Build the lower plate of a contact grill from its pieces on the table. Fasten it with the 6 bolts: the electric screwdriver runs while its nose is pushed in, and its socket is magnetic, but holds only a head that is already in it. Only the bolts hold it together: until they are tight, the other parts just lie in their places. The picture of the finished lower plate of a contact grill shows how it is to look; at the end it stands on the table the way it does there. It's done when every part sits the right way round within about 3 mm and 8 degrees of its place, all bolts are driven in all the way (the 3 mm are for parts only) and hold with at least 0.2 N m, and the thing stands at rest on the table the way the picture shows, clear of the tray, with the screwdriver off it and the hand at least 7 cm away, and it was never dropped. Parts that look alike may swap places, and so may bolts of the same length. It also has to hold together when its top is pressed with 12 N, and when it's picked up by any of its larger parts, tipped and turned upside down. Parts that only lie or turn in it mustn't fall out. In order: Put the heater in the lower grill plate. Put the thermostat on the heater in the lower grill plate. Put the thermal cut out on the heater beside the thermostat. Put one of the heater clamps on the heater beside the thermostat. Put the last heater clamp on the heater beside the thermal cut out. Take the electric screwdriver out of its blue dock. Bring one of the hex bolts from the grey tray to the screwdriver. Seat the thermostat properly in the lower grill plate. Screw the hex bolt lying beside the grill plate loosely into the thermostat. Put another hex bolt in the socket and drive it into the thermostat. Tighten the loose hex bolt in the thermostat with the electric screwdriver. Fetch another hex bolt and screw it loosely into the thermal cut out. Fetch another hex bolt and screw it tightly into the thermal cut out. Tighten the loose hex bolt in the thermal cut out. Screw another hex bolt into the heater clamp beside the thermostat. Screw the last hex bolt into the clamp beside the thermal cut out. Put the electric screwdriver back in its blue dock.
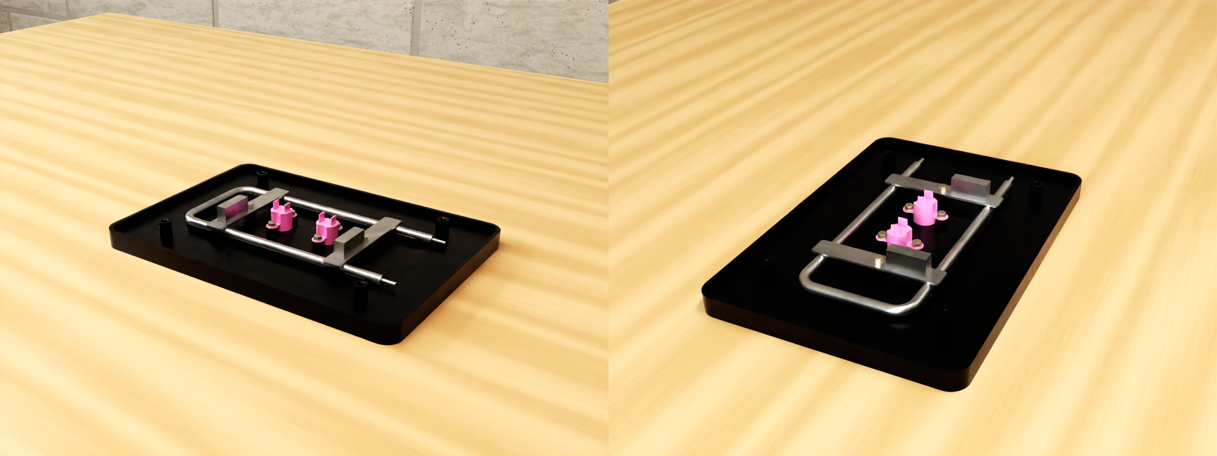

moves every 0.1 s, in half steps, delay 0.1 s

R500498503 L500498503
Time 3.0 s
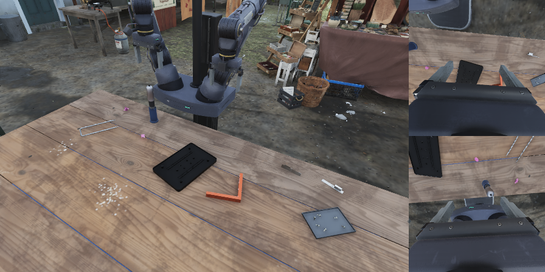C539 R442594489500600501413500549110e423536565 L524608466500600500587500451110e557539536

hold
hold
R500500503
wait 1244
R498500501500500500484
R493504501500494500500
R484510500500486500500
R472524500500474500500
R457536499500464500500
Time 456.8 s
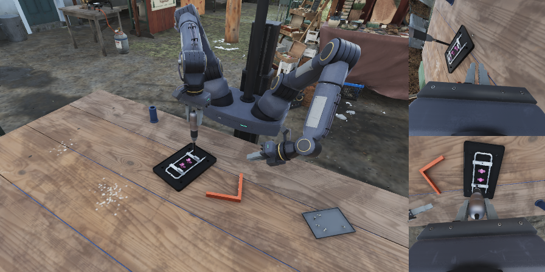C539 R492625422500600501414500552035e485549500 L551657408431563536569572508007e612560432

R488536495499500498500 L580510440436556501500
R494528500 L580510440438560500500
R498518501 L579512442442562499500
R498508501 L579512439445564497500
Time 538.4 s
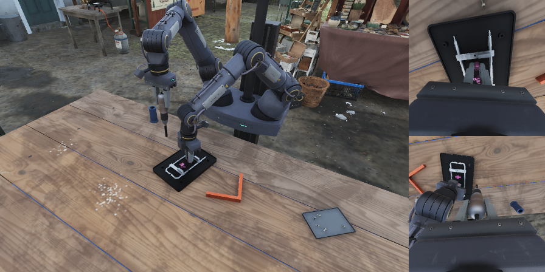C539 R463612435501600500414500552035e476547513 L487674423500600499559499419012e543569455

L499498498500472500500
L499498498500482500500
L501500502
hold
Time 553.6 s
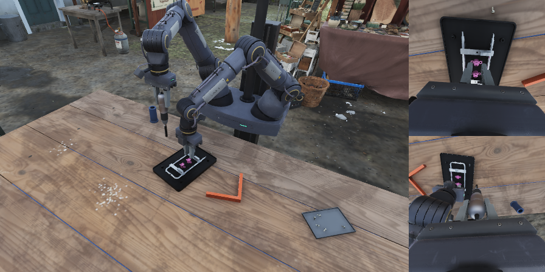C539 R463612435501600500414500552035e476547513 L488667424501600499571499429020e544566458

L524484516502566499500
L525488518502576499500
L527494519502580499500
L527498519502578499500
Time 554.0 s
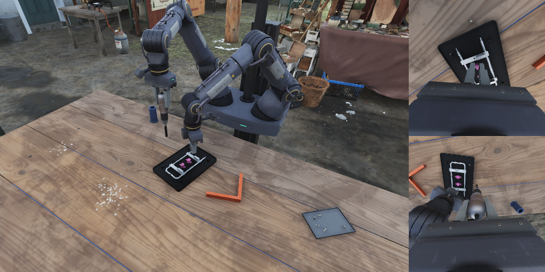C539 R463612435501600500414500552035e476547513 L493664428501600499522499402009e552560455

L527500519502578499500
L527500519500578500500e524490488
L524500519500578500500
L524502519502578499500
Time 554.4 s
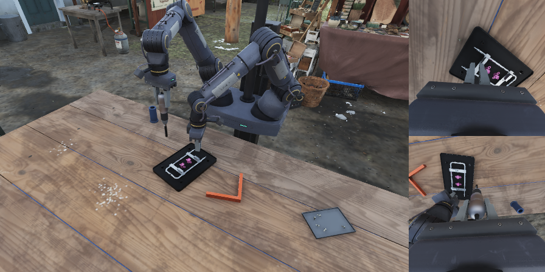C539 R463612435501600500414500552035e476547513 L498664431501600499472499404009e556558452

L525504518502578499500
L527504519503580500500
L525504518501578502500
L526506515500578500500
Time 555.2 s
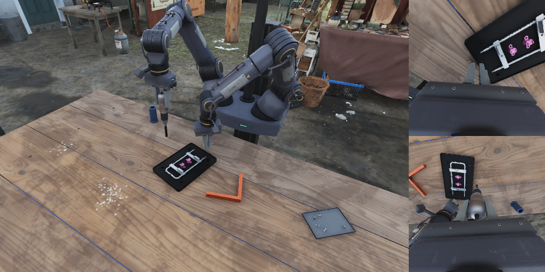C539 R463612435501600500414500552035e476547513 L509667438500600499400500493009e567557443

L525518523502578499500
L522522523501572502500
L520526517501558502500
L515530511500542500500
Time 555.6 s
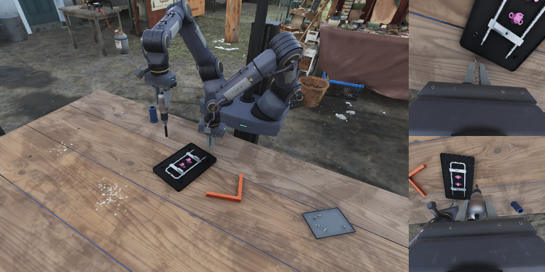C539 R463612435501600500414500552035e476547513 L513671442500600500408500539009e569559440

L508528506500522500500
L504520502
L503508500500500500500
hold
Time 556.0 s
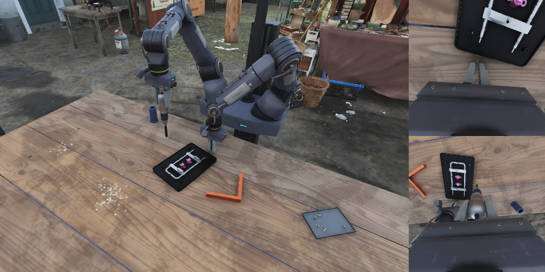C539 R463612435501600500414500552035e476547513 L514677442500600500414500551009e568562438

hold
L501498502
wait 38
L501502502
L502506499
L502508499
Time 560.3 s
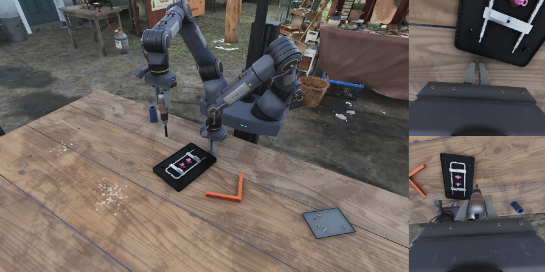C539 R463612435501600500414500552035e476547513 L514677443500600500414500551009e568562438

L502510499
L501508502
hold
hold
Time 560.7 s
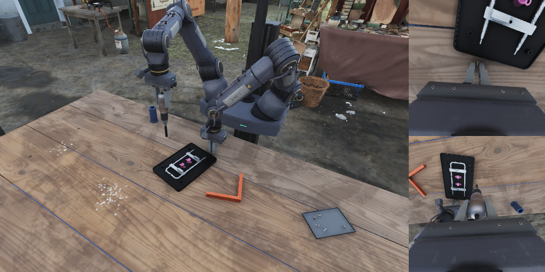C539 R463612435501600500414500552035e476547513 L514679442500600500414500551009e567563437

L501500502500498500491
hold
hold
hold
hold
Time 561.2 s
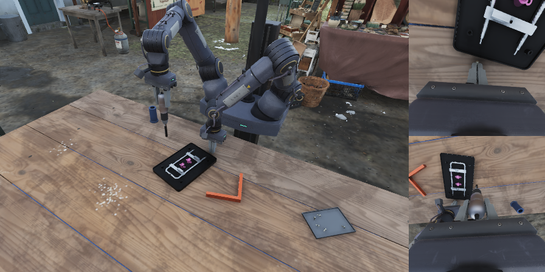C539 R463612435501600500414500552035e476547513 L514679442500600500414500550001e567563437

hold
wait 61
L503492500
L501484502
L501478502503492503500
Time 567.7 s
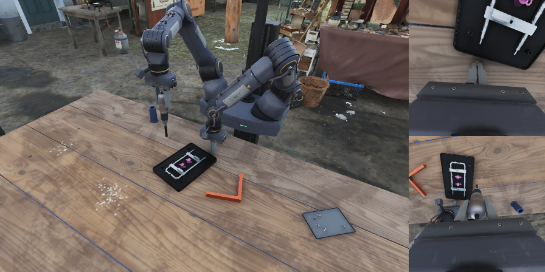C539 R463612435501600500414500552035e476547513 L514679442500600500414500550001e567563437

L500476500505476506500
L502478499511456509500e523484502
L502482499516438510500
L500486500522428510500
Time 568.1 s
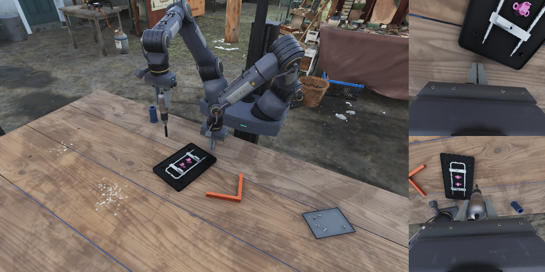C539 R463612435501600500414500552035e476547513 L514674442496600503406495535001e571560438

L499488498525422511500
L499488498526420509500
L498490501528422505500
L498490501533424501500
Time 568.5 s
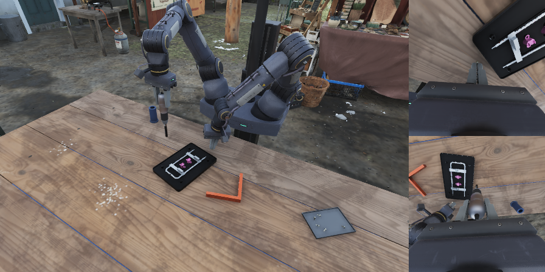C539 R463612435501600500414500552035e476547513 L513672442484598515403487479001e578559436

L498490501535424502500
R507498502 L500488500537426500500
R514498504 L500490500540428498500
R529498504 L499490498542428494500
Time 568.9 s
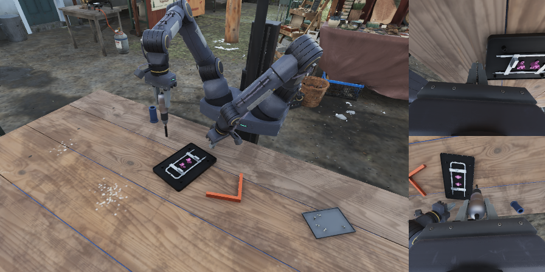C539 R463612435501600500414500552035e476547513 L513670442471592526430498429001e584559433

R548494501 L499490498545430491500
R571494503 L500490500548432491500
R590496508 L500492500551434489500
R601498509 L500492500552436485500
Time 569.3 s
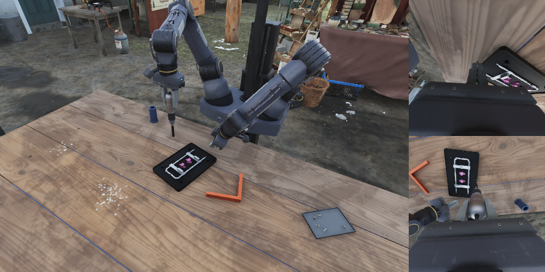C539 R472612436501600500414500552035e478545514 L512668441460584537474528408001e589562429

R600494507 L499492498552438485500
R603492508 L500492497556438482500
R601492509 L502490499557442481500e510516487
R593492508 L500490497559446480500
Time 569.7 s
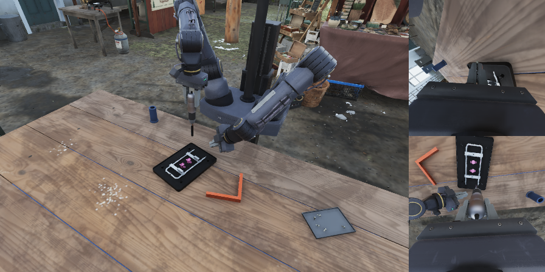C539 R493612437500600500414500552035e484542514 L512666441449573547520562425001e593566426

R582492504 L499492498560448478500
R562492503 L500492497563450476500
R538494502 L500490497565452474500
R518494503 L500490497566456473500
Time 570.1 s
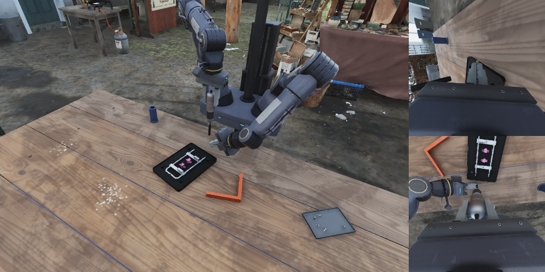C539 R511611438500600501414500552035e489541512 L512664439440557555556580478001e594571422

L500490500568460472500
L499488498569462471500
L500488497568466469500
L502486499571468466500
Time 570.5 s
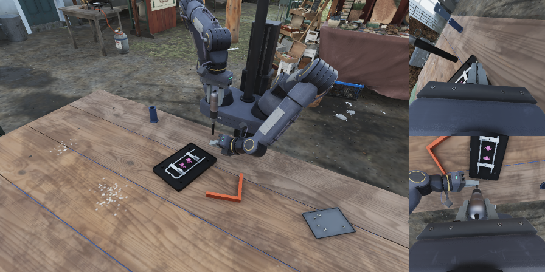C539 R512610438501600500414500552035e489541512 L512663439434544561569567527001e594574420

L502486499572472468500
L502486499568476469500
L502486499562482471500
L500486500544488478500
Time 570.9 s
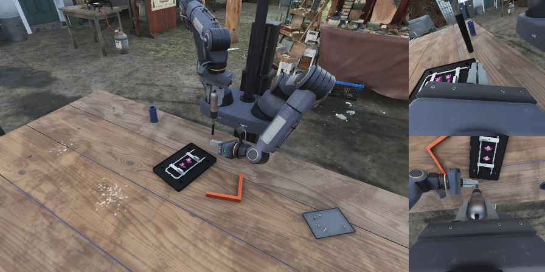C539 R512610438501600500414500552035e489541512 L512660438429527565570525566001e592578418

L500488500527492488500
L498490501512496495500
hold
L500498503500500500500
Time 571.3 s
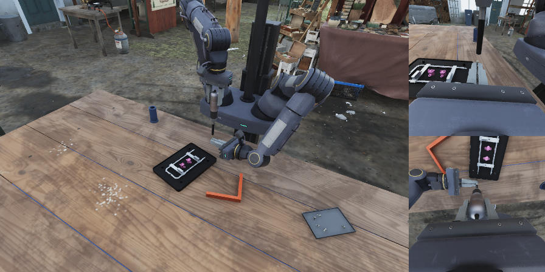C539 R512610438501600500414500552035e489541512 L512658437427520565567502574001e592580417

hold
L501498502
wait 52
L500496503
L500488503
L500482503
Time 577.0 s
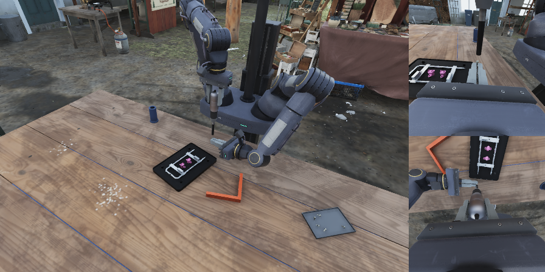C539 R512610438501600500414500552035e489541512 L512658437427520565567501574001e592579417

L501480502
L501482502
L501486502
L500490503
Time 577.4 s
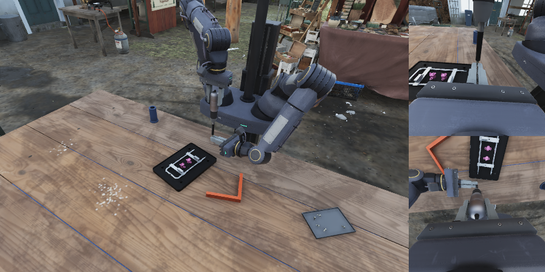C539 R512610438501600500414500552035e489541512 L512654437427520565567502574001e593577419

L498492501
L498492501
hold
hold
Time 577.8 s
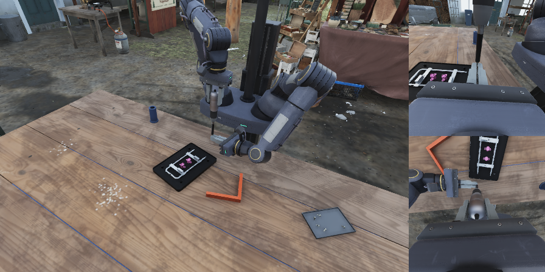C539 R512610438500600500414500552035e489541512 L512653437427520565567501574001e593576419

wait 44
R503502503500504500500
R503502503500512500500
R500502503500520500500
R500500503500528497500
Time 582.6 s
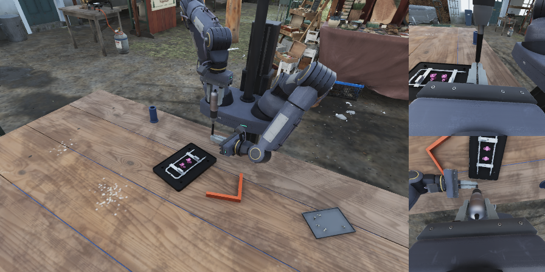C539 R512610438500600500416499555035e490541512 L512653437427520566567501574001e593575419

R500500503499534498500
R501500502500538500500
R500500503500538500500
R500500503500538500500
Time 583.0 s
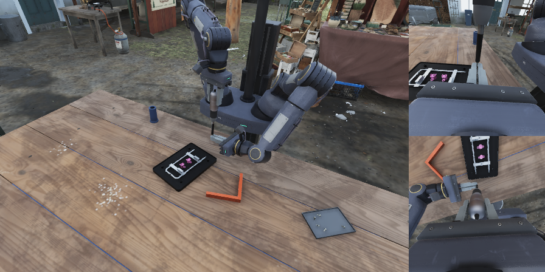C539 R512610438500600500431500572035e491541513 L512653437427520565567501574001e593575419

R501500504500538500500
R500500503500536500500
R500500503500536500500
R500500503500536500500
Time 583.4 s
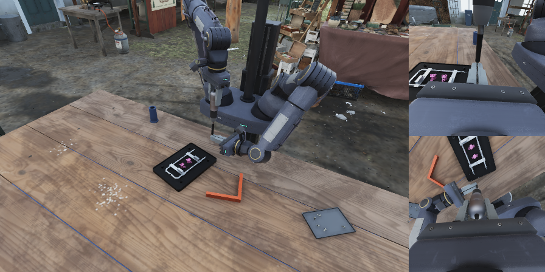C539 R512610438500600500452500588035e492540513 L512653437427520566567501574001e593575419

R500500503500538500500
R500498503500538500500
R501498502500536500500
R501498502500536500500
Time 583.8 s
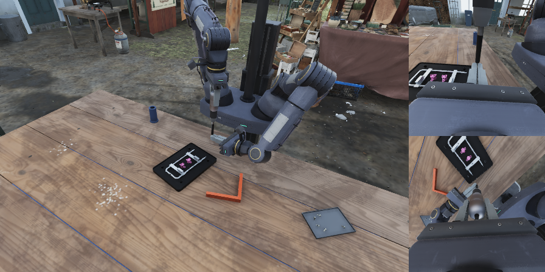C539 R512610438501600500478500597035e493540514 L512653437427520566567501574001e593575419

R501496502500534500500
R500496503500528500500
R500498503500518500500
hold
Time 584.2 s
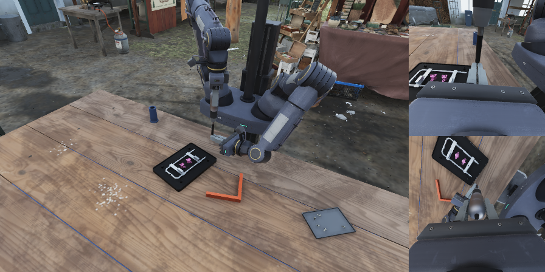C539 R512610438500600500501500600035e495539514 L512652437427520566567501574001e593575419

hold
hold
hold
hold
R500496503
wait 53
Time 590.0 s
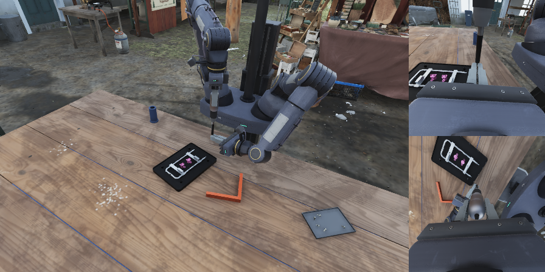C539 R512610438501600500505500600035e495539514 L512653437427520566567501574001e593575419

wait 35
L500500503500500500514
L500500503500500500507
hold
R500496503 L501500502
L504500499
L512500493
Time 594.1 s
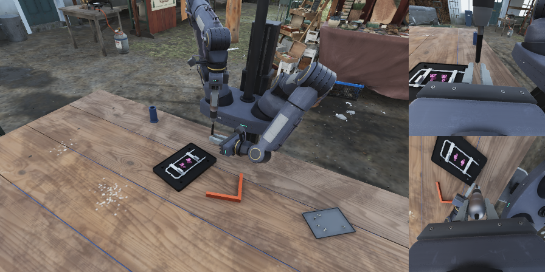C539 R512610438500600500505500600035e495539514 L512653437427520566567501574015e593576419

L523500481496502501500
L538502468485504504500
R498498501500498500500 L552504456469506510500
R496500498500490500500 L564508452452512517500
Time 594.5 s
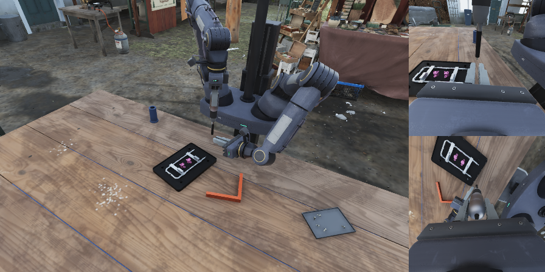C539 R512610438500600500505500600035e495539514 L518653432428523565568508573007e598574420

R491504495500478500500 L571508448438520523500
R484508490500464500500 L574510445431526524500
R478512487500452500500 L575510443430528522500
R474514485500444500500 L578512440430532522500
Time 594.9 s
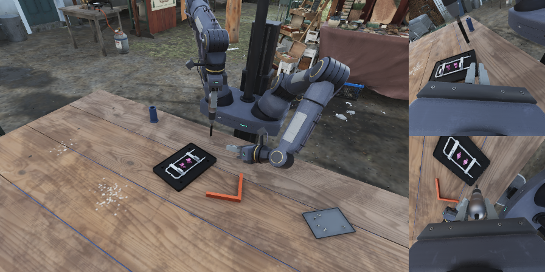C539 R510611436500600500490500599035e494540512 L531655422431538562572543554007e604571422

R472514485500438500500 L582512439431538521500
R472514482500438500500 L582512442433542520500
R472516482500438500500e474520478 L580510443435544518500
R472516482500438500500 L583512441436548517500e521494509
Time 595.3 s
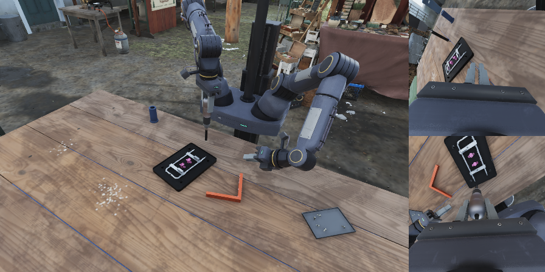C539 R505615432501600501450500586035e490543508 L547658409439557555571570507007e611568424

R473514483500438500500 L586512438436552514500
R473514483500438500500 L585512439438554513500
R472514485500436500500 L585512439442556512500
R472514485500438500500 L580510440447558508500
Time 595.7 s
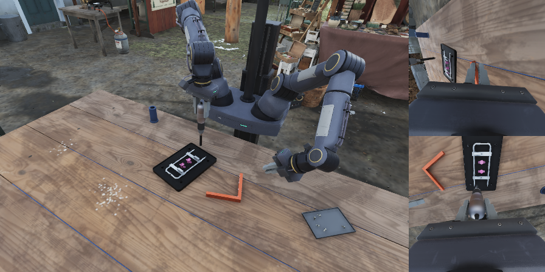C539 R499619428500600501417500556035e485546504 L565660396450574545555567450007e616567426

R473514483498438501500 L582510436445562507500
R476514484500438500500 L579508436449564504500
R477514485500440500500 L579508439452566501500
R476520484499442498500 L579508439455568499500
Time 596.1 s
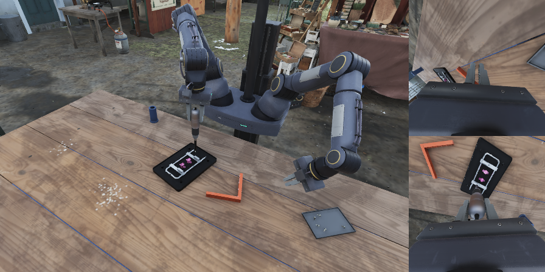C539 R494622424500600501401500514035e481550501 L583663383463587534521543412007e621569426

R478528487500450500500 L582510439458570496500
R486532493500464500500 L581512438461570494500
R492534499500480500500 L582510436464572491500
R495526504 L582508436467574489500
